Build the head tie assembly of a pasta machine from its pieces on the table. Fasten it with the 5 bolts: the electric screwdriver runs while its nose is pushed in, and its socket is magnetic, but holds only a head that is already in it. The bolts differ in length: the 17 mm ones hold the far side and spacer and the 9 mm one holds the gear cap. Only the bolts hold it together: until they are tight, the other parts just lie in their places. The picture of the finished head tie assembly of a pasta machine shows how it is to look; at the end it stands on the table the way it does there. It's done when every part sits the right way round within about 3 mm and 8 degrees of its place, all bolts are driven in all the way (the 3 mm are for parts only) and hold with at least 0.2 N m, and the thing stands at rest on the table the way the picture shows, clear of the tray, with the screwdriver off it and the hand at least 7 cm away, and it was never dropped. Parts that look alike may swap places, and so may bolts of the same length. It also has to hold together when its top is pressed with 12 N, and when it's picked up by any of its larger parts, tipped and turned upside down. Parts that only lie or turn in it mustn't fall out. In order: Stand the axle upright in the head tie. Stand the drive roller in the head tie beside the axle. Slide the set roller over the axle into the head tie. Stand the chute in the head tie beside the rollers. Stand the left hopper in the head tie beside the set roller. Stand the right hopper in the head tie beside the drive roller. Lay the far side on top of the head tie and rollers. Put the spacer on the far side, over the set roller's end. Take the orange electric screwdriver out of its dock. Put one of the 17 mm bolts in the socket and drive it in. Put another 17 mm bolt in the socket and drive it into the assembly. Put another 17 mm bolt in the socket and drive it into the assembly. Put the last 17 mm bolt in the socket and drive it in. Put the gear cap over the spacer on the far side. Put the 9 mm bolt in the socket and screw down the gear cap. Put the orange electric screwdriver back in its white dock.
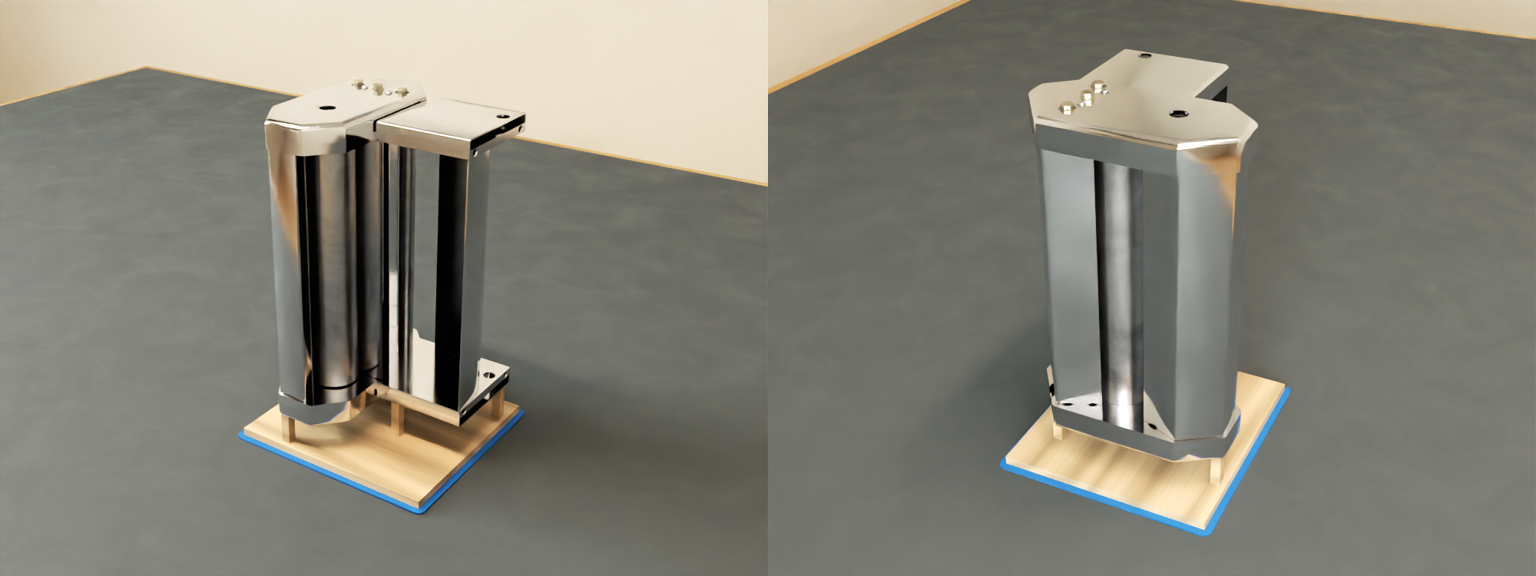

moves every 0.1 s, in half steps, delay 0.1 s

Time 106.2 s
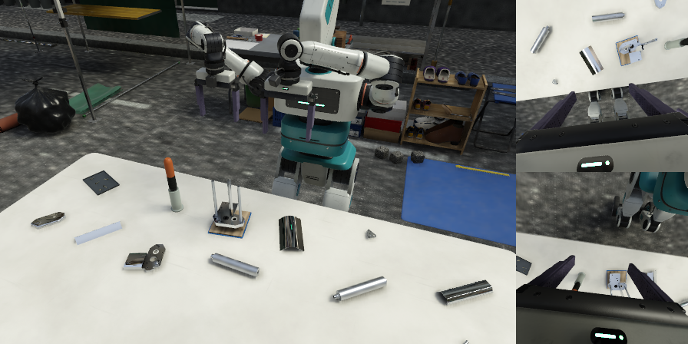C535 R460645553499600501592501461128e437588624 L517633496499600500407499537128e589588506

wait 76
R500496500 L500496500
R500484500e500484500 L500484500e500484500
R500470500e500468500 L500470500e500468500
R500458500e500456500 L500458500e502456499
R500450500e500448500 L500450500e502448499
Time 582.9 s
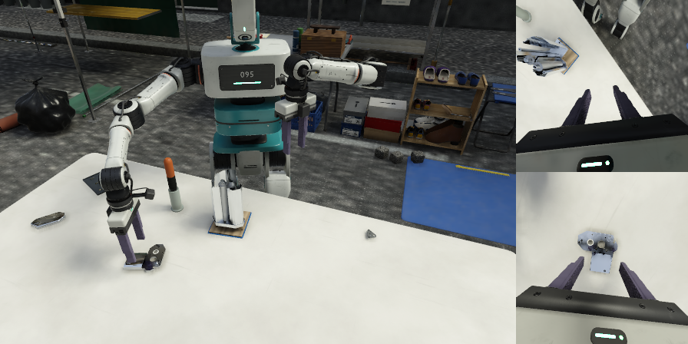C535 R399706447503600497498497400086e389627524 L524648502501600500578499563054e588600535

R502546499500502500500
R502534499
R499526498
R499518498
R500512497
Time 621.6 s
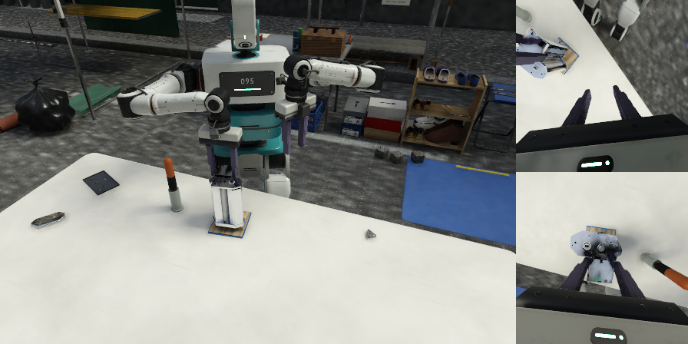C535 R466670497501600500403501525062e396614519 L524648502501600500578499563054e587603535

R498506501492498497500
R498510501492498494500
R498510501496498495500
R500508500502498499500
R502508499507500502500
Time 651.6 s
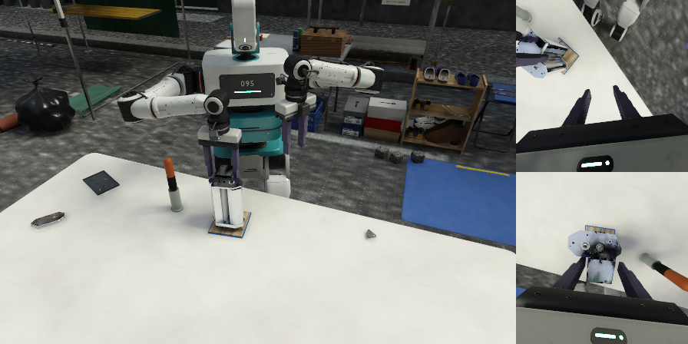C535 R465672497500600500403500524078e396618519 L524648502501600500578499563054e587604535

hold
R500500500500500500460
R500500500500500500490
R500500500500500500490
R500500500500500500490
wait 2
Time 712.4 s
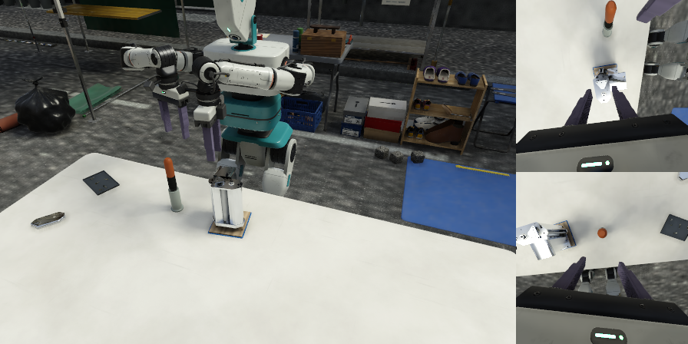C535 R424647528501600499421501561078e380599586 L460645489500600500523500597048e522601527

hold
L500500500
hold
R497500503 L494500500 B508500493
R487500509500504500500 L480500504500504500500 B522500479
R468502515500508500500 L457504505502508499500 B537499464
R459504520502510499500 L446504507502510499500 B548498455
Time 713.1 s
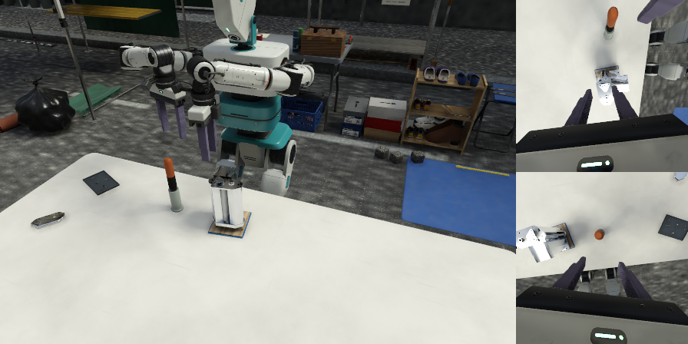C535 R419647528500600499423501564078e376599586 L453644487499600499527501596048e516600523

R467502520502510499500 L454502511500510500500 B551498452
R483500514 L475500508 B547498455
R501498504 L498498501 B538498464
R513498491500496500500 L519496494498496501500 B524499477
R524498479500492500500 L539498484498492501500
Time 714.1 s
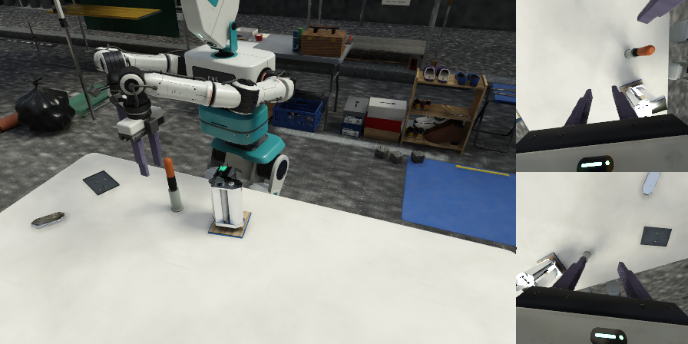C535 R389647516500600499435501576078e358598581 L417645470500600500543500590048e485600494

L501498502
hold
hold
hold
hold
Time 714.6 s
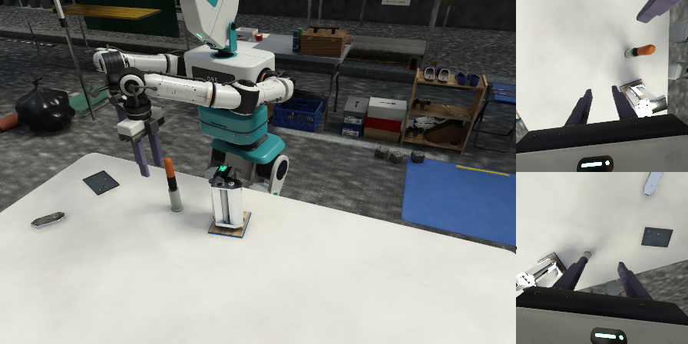C535 R389647516501600499435501576078e358598581 L417645470500600500543500590048e485600494

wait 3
R494506505500500500532 L499502508500508500506
R485516516500498500500 L499504520500524500500
R473526526500494500500 L498504528500534500500
R461534534500492500500 L499502533500536500500
R456538538500492500500 L501502531500536500500
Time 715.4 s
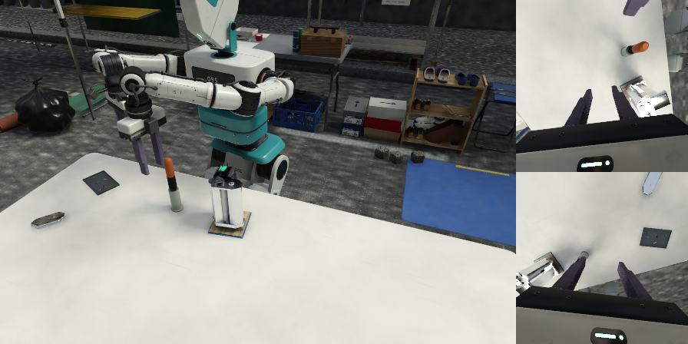C535 R386651519501600499433501575078e354600585 L416645474500600500556500583053e486601493

R459542538500492500500 L502502530500536500500e511490498
R457542539500490500500 L502502530500536500500
R455540539500490500500 L502498527500536500500e507490499
R455540539500490500500 L501500526502536499500
R456540541501488502500 L501500526502534499500
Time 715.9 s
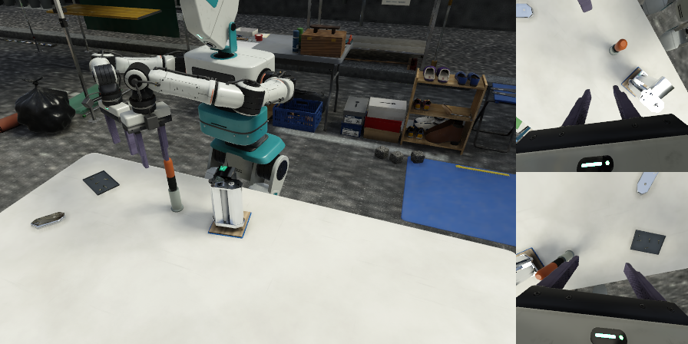C535 R374662530501600498427502568110e345608598 L417646483500600499582500558054e489600493

R455542539501488502500 L501500528500534500500
R453542538500488500500 L499498527500536500500e506486500
R455544539502488499500 L497498524500536500500
R459546538500488500500 L498498523500536500500e501488504
R460546540500488500500 L500500524502536499500
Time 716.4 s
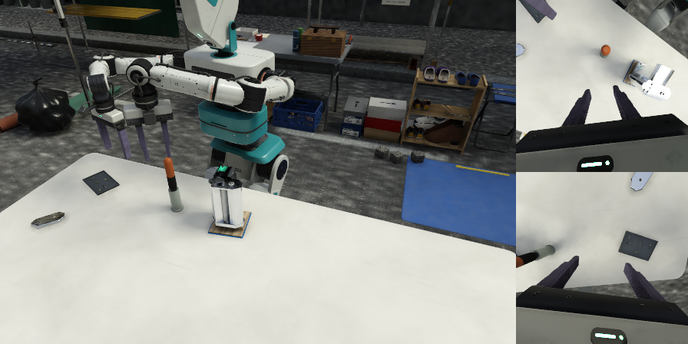C535 R361674541501600499420502559110e340614612 L417645490500600499596500527054e490598493

R457546542501488502500 L501498523500536500500
R456546541501488502500 L500498524500536500500
R456548538500488500500e498510547 L501500523500536500500
R455548539500490500500 L498502523500536500500
R450544540500490500500 L498502523500534500500
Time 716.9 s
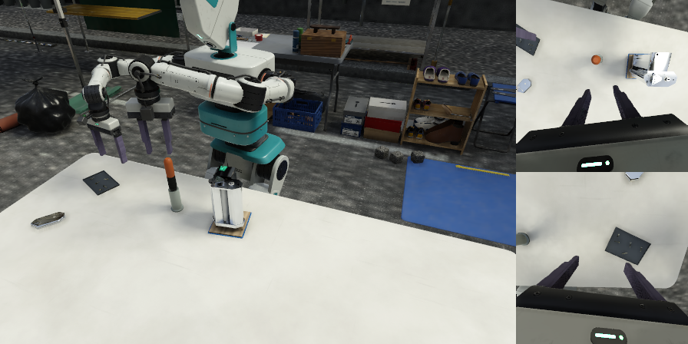C535 R349687552501600499413501549110e339619626 L417645496500600499600500491054e490598493

R452544539500490500500 L498502523502534499500
R455544536498492501500 L499502520502536499500e497496503
R459538533500492503500 L499502520500536500500e503482503
R465532530501494502500 L500502521500536500500
R471526525500496500500 L500504518500536500500e501496502
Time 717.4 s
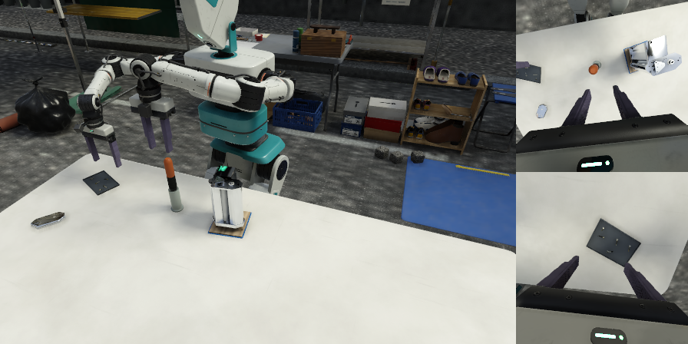C535 R336699562501600499409501541110e339622637 L417646502500600499591499458054e490597493

R479518518 L499506517500536500500
R486510512500498500500 L499506520500534500500
L499508520500534500500
L500508518500536500500
L500508518500536500500
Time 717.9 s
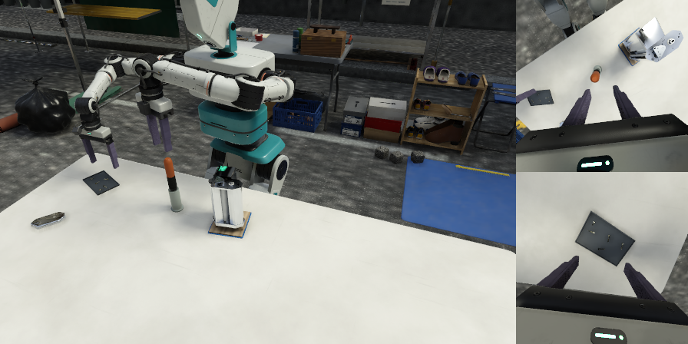C535 R331703566501600499408501539110e340623640 L417647508500600499571499430054e489597493

L499510517500536500500
L499512514500536500500e497504500
R500500500 L500514513500536500500
L502516514500536500500
L500522513500536500500
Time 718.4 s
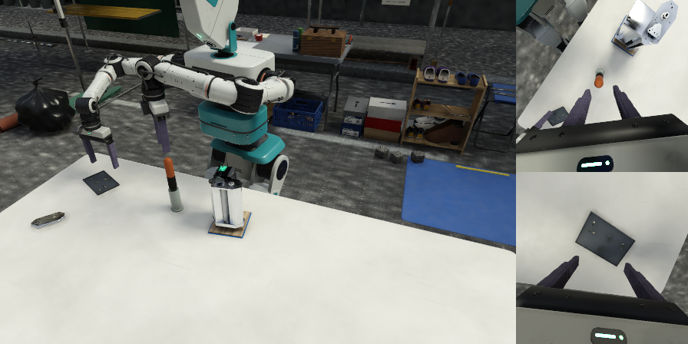C535 R331703566501600499408501539110e340623640 L418650512500600499542499409054e488599493

L498526510500536500500
L500530506502528499500
L501534502502518499500
L500528500500508500500
hold
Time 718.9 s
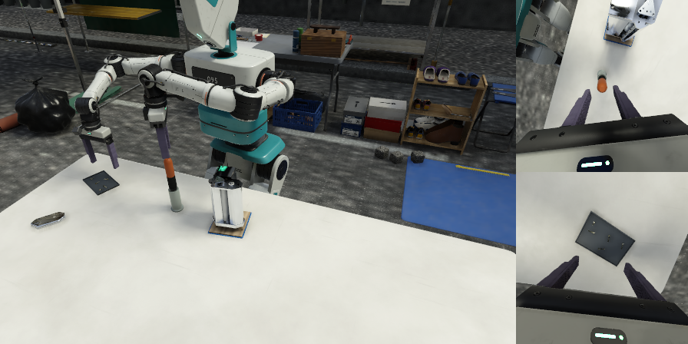C535 R331703566501600499408501539110e340623640 L418658514500600499515499401054e487605492

L500502500500500500500
hold
hold
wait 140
L500504500
L500510500
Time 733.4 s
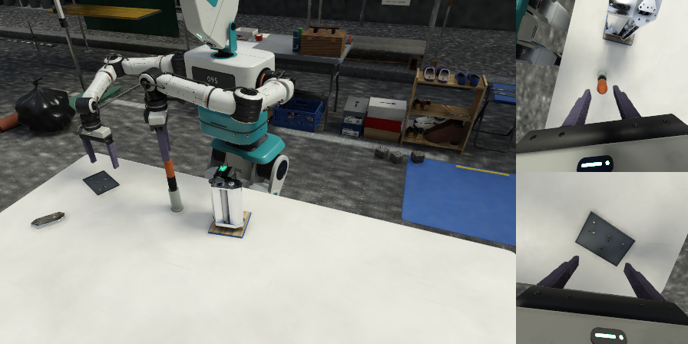C535 R331703566501600499408501539110e340623640 L418660514500600499514499401054e487606492

L500514500
L498514501e502500499
L500526500
L503546500
L502560499
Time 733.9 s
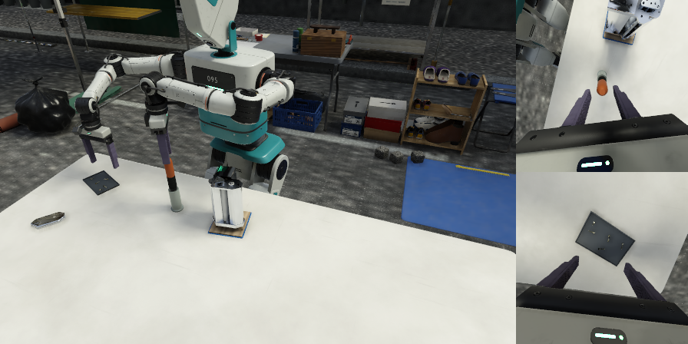C535 R331703566501600499408501539110e340623640 L418664514500600499514499401054e488607491

L500560497
L499562498
L499566498
L499556498e502522499
L497542500
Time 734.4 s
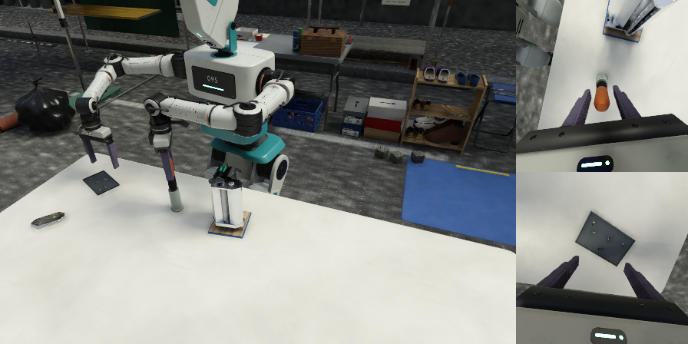C535 R331703566501600499408501539110e340623640 L418681513500600499514499401054e488617490

L497528503
L498520504
L498512501
L500504500
hold
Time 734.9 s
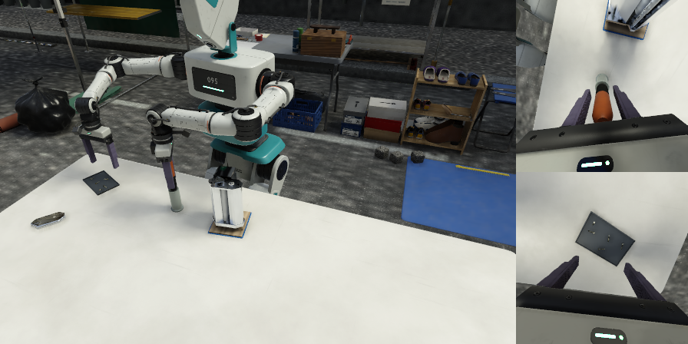C535 R331703566501600499408501539110e340624640 L417689514500600499514499401054e488620490

L500500500500500500460
L500500500500500500460
L500500500500500500460
L500500500500500500460
L500500500500500500490
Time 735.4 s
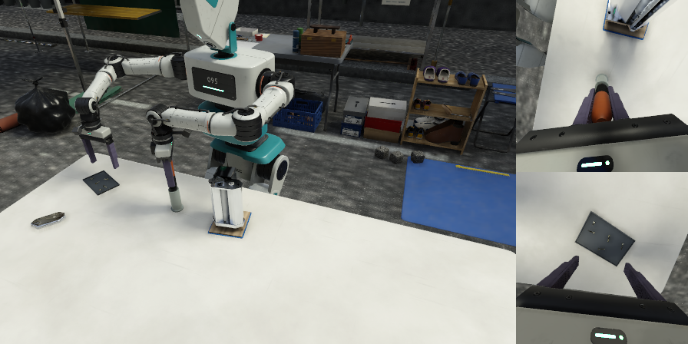C535 R331703566501600499408501539110e340624640 L417689513500600499514499401029e488620490

L500500500500500500490
L500500500500500500490
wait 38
R497500497500500500460 L500496500
R490500485500500500460 L500474500
R481500472500500500460 L500448500
R473504460 L500424497
R470510457498502501460 L500414497
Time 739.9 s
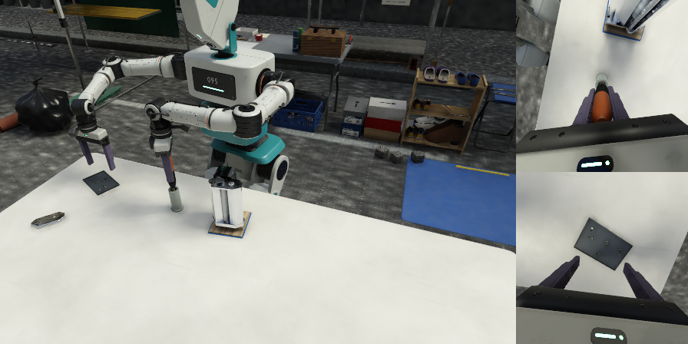C535 R328704562501600499408501539095e339624637 L417682513500600499514499401029e488617490

R479522470498502501462 L500416500e500454506
R490532485 L501426504
R496534495 L501442502
R497526500 L502462499
R499512498 L502482499
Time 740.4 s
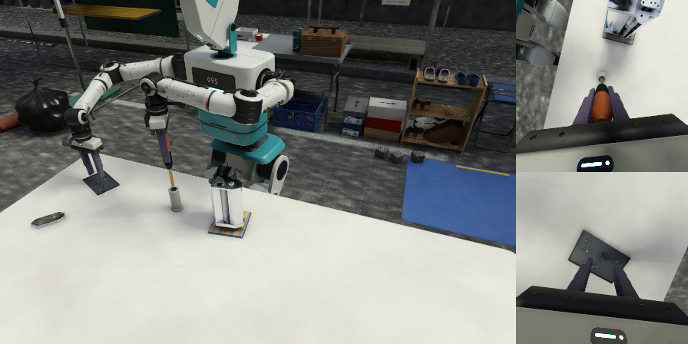C535 R324711556501600499408501540046e339627628 L418662513500600499514499401029e488607492

hold
L500498500
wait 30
R500500500500500500463
R500504500e500494497
R501512502500502500500
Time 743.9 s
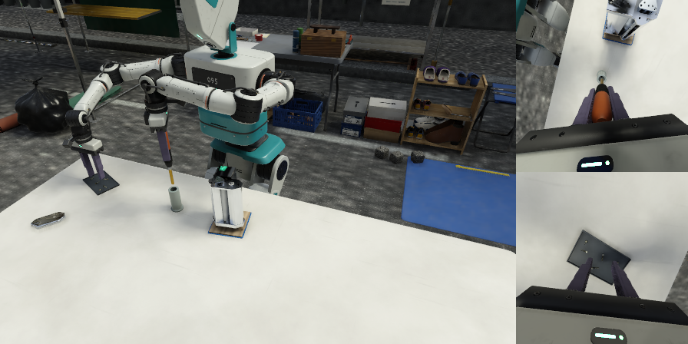C535 R324712556501600499408501540046e339627628 L418661513500600499514499401029e488606492

R500516500
R500514500
R500512500500502500500
R500512500
R498512501
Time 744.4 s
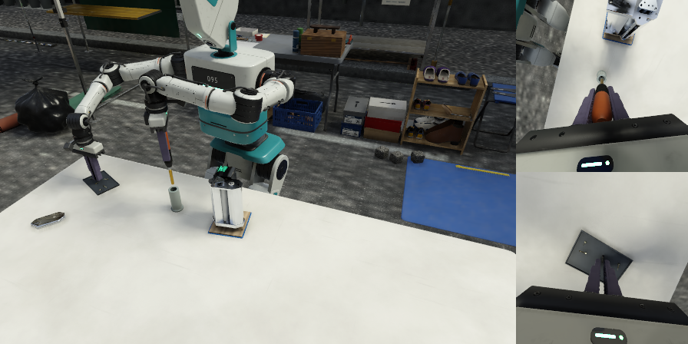C535 R324715556501600499409501541009e339628627 L418661513500600499514499401029e488605492

R500512500
R500510500
R500508500
R498508501
R498506501
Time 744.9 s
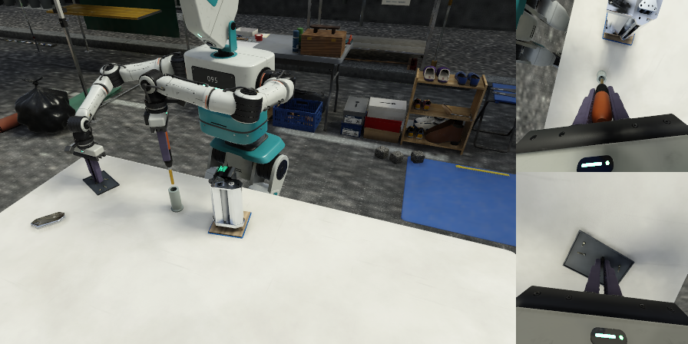C535 R324718556501600499409501541009e339629627 L418661513500600499514499401029e488605492

hold
hold
R500502500500500500492
hold
hold
hold
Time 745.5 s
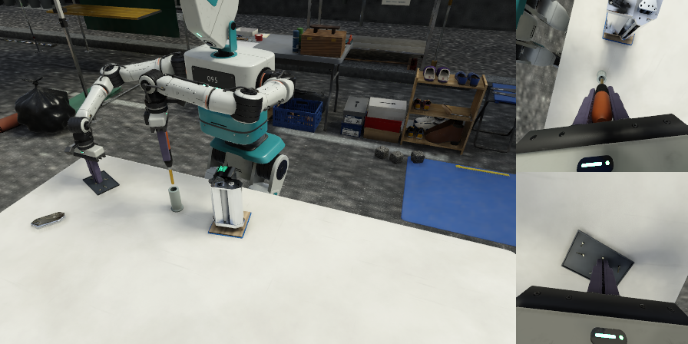C535 R324719556501600499409501541002e339629627 L418661513500600499514499401029e488605492

hold
hold
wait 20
R501494502 L498498501498498504500
R503470500497498500500 L491494502493496517500
R504448499494494500500 L484488503487494527500
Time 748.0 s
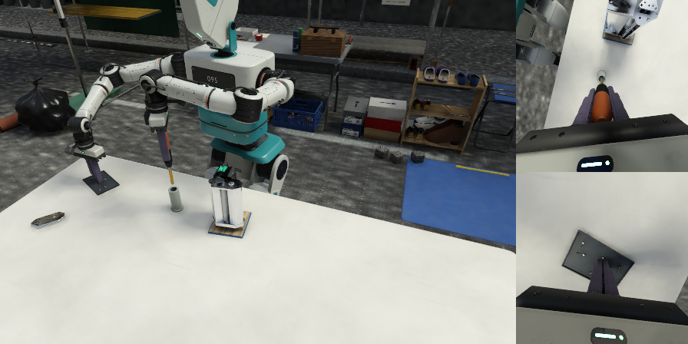C535 R324719556501600499409501541002e339629627 L417661513499600498514499401029e488605491

R510442496487486498500 L483486502484492530500
R518450493480478496500 L483488502485492532500
R526460491478474496500 L482488500485496532500
R532464488476472497500 L483486502485498532500
R536470490476472494500 L486486502486498530500
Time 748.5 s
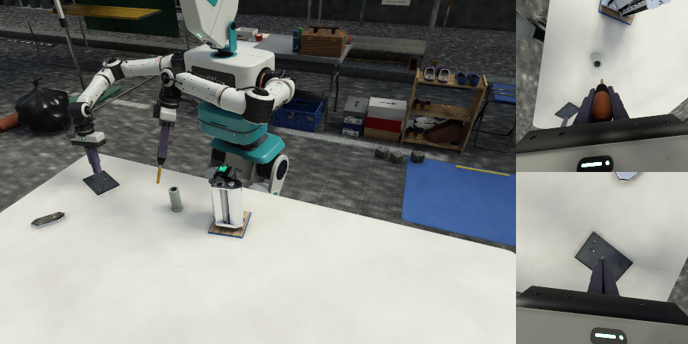C535 R328705555504599486404508526002e339625637 L413659514471594483522489403029e497605488

R539474490476474494500 L486486502486500530500
R542478490476474494500 L486486502484502530500
R543478492476474494500 L487484503482504531500
R545480490478474496500 L487484503485506532500
R547480491476474497500 L487484503485506532500e523512496
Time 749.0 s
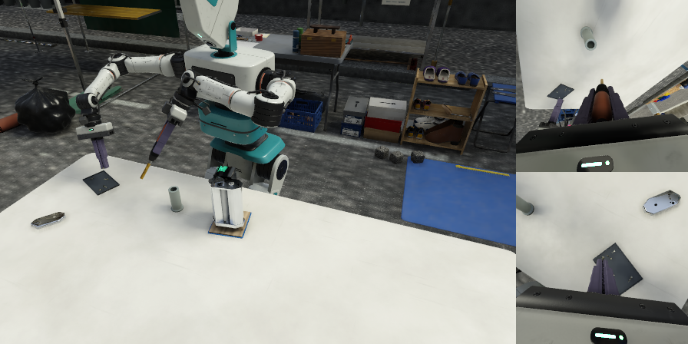C535 R339698552515593466401515498002e342624649 L408655514444577470526482405029e504607486

R549480489476474494500 L487484503484508530500
R550482491476474494500 L485480505482510529500
R552482490478474496500 L487480503482512529500
R556482491478472496500 L488482505484514527500
R556482494476472494500 L490482506484516527500
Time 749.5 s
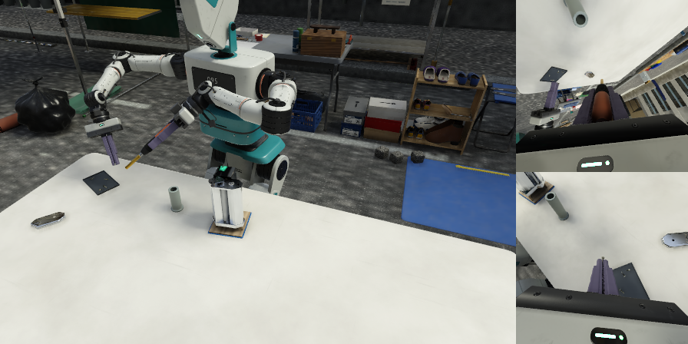C535 R353692549529583451406515470002e344624656 L404651515422553465524474406029e510613485

R557482496475474495500 L490480506483518526500
R561480494476474497500 L490482506481520524500
R566478493478474496500 L490482506481520524500
R566474491476474494500 L491482508481520521500
R562472492479476494500 L491484511480522520500
